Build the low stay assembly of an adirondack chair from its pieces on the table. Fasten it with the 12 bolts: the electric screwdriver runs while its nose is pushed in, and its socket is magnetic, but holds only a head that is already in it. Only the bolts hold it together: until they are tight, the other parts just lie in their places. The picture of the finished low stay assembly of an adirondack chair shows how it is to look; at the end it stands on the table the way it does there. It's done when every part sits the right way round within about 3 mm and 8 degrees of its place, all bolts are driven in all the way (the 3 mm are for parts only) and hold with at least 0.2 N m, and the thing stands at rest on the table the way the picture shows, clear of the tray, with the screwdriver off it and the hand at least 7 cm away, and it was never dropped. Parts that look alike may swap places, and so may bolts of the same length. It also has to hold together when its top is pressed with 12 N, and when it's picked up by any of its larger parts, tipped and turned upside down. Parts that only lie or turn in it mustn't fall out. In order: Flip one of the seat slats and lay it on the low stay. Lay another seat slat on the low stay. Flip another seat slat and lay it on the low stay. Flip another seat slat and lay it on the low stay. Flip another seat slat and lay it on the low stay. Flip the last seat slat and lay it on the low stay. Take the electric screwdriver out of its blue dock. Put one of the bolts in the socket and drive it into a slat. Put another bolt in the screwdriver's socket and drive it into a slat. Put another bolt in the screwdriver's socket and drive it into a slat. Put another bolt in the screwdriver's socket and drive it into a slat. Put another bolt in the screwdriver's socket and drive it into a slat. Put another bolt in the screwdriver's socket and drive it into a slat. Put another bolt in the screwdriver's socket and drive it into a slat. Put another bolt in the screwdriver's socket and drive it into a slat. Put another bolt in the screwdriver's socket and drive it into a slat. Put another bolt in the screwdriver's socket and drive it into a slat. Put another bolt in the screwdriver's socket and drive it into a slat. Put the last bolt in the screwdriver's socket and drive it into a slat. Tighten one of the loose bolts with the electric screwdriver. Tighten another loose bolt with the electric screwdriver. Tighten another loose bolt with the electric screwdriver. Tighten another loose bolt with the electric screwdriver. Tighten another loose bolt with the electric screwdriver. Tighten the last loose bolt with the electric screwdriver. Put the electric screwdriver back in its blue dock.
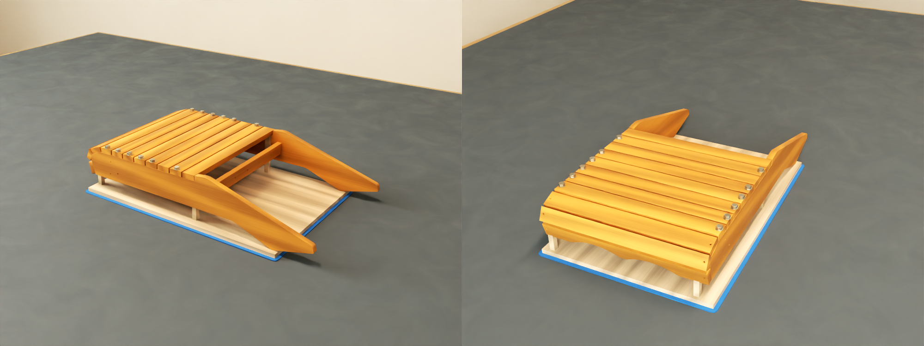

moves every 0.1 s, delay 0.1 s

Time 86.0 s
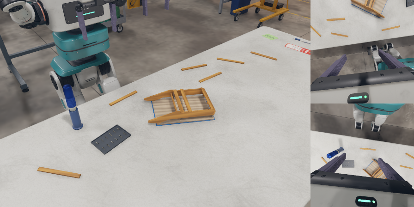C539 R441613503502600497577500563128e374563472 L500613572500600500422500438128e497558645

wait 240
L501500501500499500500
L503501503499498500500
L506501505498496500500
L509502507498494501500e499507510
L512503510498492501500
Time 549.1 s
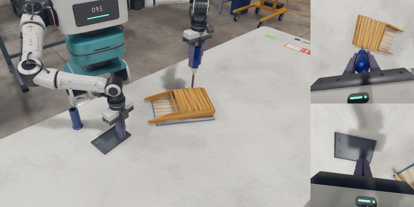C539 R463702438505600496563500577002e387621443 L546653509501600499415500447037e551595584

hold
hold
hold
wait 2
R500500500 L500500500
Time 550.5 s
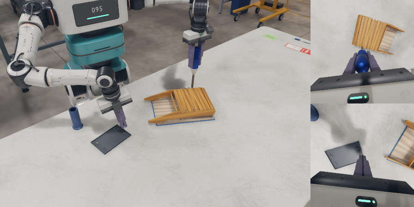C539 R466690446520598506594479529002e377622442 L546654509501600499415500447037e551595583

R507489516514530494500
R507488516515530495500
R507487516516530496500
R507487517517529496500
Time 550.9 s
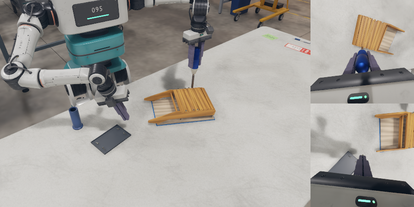C539 R469685452531594514595471485002e372624442 L546654509501600499415500447037e551595583

R506487516518528497500
R507487516519527498500
R507487516520526498500
R506487516520525499500
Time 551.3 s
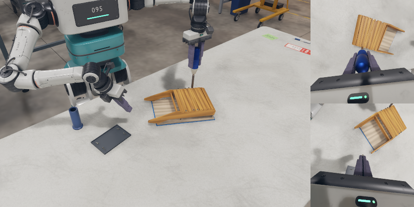C539 R472679460544586525574481436002e365629445 L546654509501600499415500447037e551595583

R504489514517521499500
R504492510514516500500
R503494507511511500500 L501501500
R502496505507507500500 L501500500
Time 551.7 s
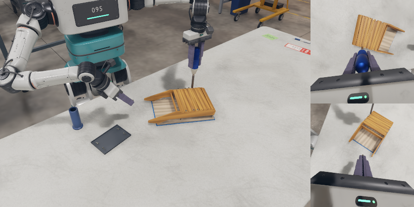C539 R473675465551580531555498416002e362632446 L546654509501600499415500447037e551595583

R501498503503504500500
R501499501501501500500 L501500500
hold
hold
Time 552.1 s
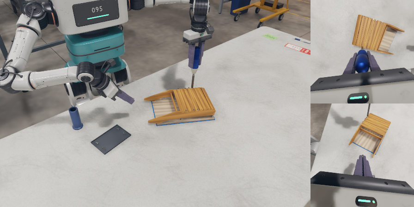C539 R473674466552579532552500414002e361632446 L546654509500600499415500447037e551595583

hold
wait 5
L500500500500499499500
L500497500500496499500
L500495500500494499500
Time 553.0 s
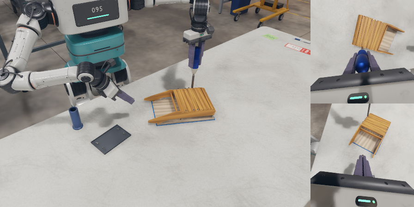C539 R473674466552579532552500414002e361632446 L546654509501600499416500446037e551595583

hold
R499500500 L500494499
L500495499
L500496500
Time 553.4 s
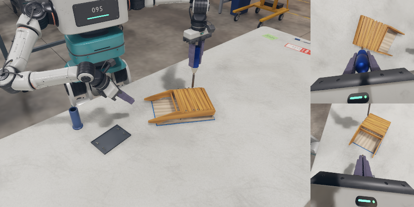C539 R473674466552579532552500414002e361632446 L546652509502600499419501442037e551595583

hold
hold
hold
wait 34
L497493498499500501500
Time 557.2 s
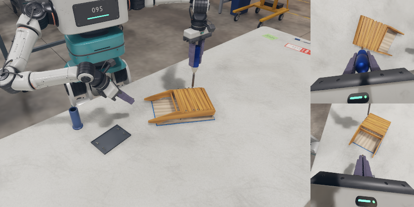C539 R473675466552579532552500415002e361632446 L546652509501600499419500442037e551594583

L492486495498501503500
L481486487496505507500
L466492478493509511500
L457496473490511513500e500501492
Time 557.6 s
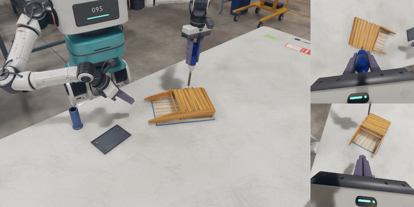C539 R473675466552579532552500414002e361632446 L538648503491599493415488448037e551594581

L455496472489511514500
L455496472488511514500
L456496473488511514500
L457495474487511514500
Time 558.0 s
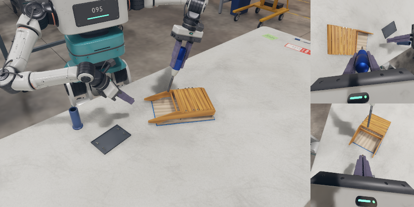C539 R473675466552579532552500415002e361632446 L518647490468593479413463467037e552597577

L458495475486510513500e500508494
L461495478487508511500
L466495482489507509500
L474496487492505507500
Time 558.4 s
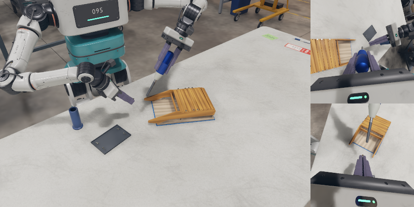C539 R473674466552579532552500415002e361633446 L501645480450581468418445487037e551601574

L483497491494503505500
L491498495496502503500
hold
hold
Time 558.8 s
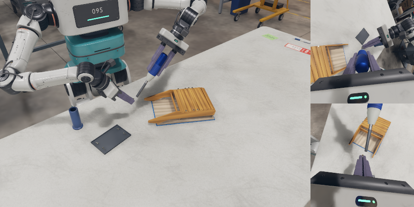C539 R473675466552579532552500414002e361633446 L496645477446576465420440493037e551602573

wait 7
L498501502
L495503503
L493504503
L493504503
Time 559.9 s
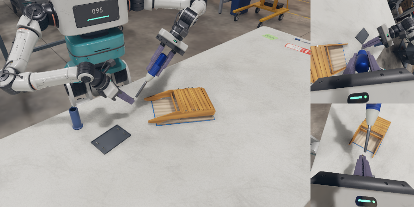C539 R473675466552579532552500415002e361633446 L495646478446576465420440493037e551603573

R500499500 L494504502
L496503500
L498501500
L498501501
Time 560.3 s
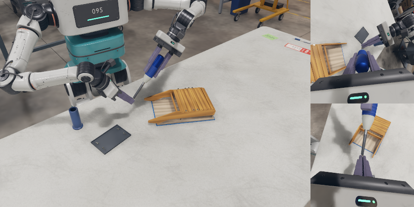C539 R473675466552580531552500414002e361633446 L492648478446576465420440493037e551603573

L499501501
L500501500
L501501499
L500500498
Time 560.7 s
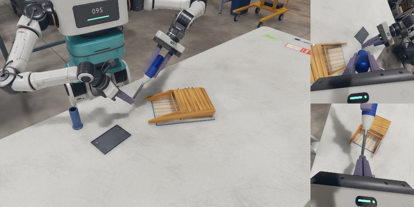C539 R473675466552580531552500414002e361633446 L492648479445576465420440493037e551604573

L499499498
L497498499
hold
L496499501
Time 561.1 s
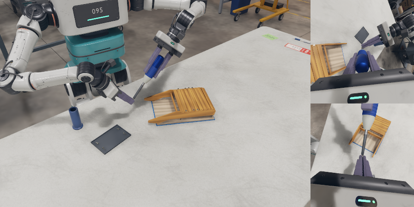C539 R473675466552580531552500414002e361633446 L492648478446577466420440493037e551603573

L497500500502497502500
L498501500506492504500
L499502499512484507500
L500501499518475511500e500494499
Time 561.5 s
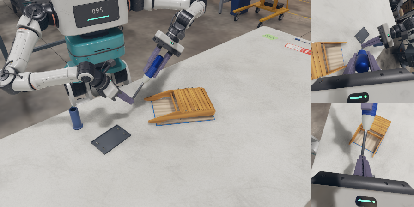C539 R473675466551580531552500414002e361633446 L492648478446577465424438482037e551603573

L500501500523469513500
L499501501525466514500
L498501500526465515500
L498500500526465515500
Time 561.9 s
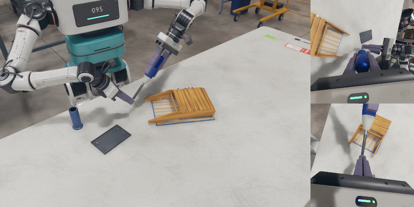C539 R473675466551580531552500414002e362632446 L492648479446577466451439438037e551601573

L498500500524466514500
L498501500521469512500e500493499
L499501500515480508500
L500501500507492503500
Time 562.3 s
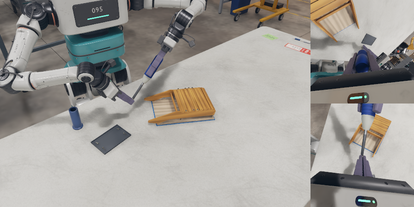C539 R473675466551580531552500414002e362632446 L490648480446577467507464407037e551598573

hold
hold
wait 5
L499501501
L499501502
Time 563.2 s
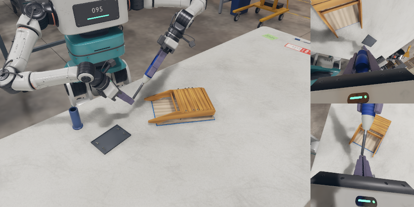C539 R473675466551580531552500414002e361632446 L490648480446578467510468406037e551598572

L500501501
L501501500500500500500
L501501498
L500500497
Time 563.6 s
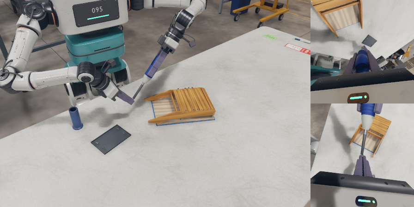C539 R473675466551580531552500414002e361632446 L491648480446578467511468406037e551599573

L499499496
R501499501 L498498497
R501498501 L497498499
hold
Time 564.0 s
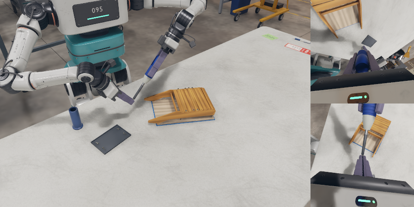C539 R473675465551580531552500414002e361632446 L491647479447578467511468406037e551598572

L497499501
R501498501 L498500501499502500500
L499501500496506498500
L499502499492512496500
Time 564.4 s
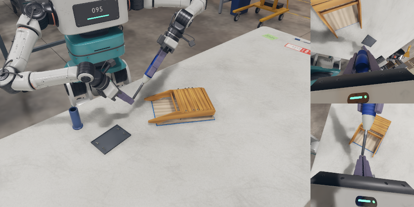C539 R473675465551580531552500414002e361632446 L491647479447578467507465406037e551598572

L499502499485520492500
L498501500480528488500
L498500500476533486500
L498501500475535485500e500503500
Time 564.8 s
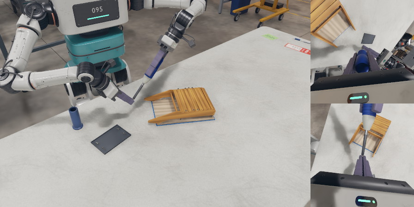C539 R473675465551580531552500414002e361632446 L491648479447578466466444425037e551601572

L498501500474536485500
L498500500475536486500
L498500501477533487500
L498500501481528489500
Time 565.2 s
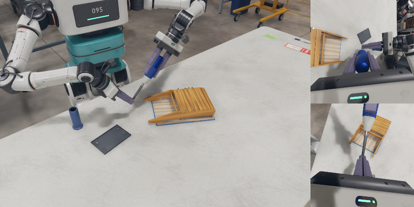C539 R473675466552580531552500415002e361632446 L492648478446577466429437469037e551602572

L498500501489516494500
hold
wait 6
R501500500500500499520
L499499501
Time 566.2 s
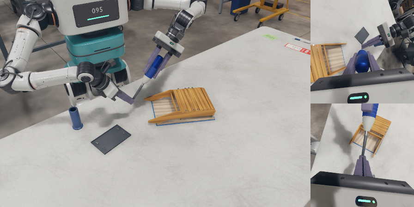C539 R473675466552580532552500415002e361632446 L492648478446577465420441492037e551603572

R501499500
hold
L500499500499501500500
hold
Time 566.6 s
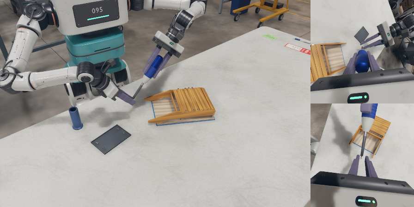C539 R473674466552579532552500415022e361632446 L491648478446577466420440493037e551603572

hold
hold
hold
hold
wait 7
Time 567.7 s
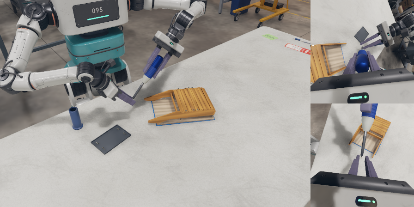C539 R473674466552579532552500415022e361632446 L492648478446577466420440494037e551603573

hold
R496499497500501501500 L503495501500499500500
R487498491501503504500 L511488503501499499500
R480500484503508510503 L522486502504498497500
R476508479505515518500 L535493495508496493500
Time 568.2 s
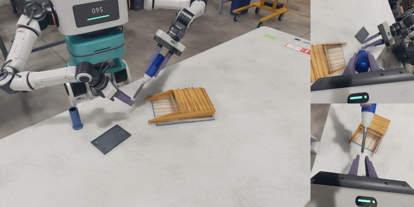C539 R469674463550581531549503413022e359630446 L495645479447578466419442492037e551602573

R475515476505521524496 L543499489510494490500e499486480
R475518476503523525500 L547501487511492489500
R474517477502524525490 L548500487512491488500
R473515476500525524500 L548501487512491487500
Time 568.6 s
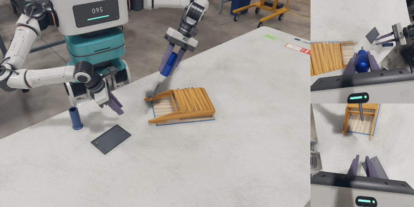C539 R458681452528593523515520403015e363626443 L514645475462589476414456475037e550596563

R473514475498525523500 L548500487511491487500
R473514475496526522500 L548500490510491486500
R474514476494526521496 L547498490509491486500
R474514477493526520500 L544498489509491486500
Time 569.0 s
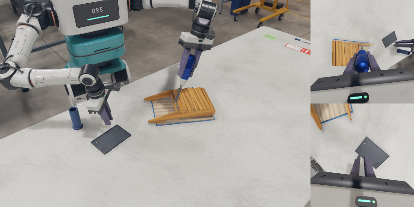C539 R447686443505599515475516404015e367623442 L533645471480597487412476460037e548592554

R477512478492524518500 L539499490508492488500
R481510480491520516500 L532501491506494490500
R486508485492516512500 L524503494503496492500
R491505490494511508500 L512506496
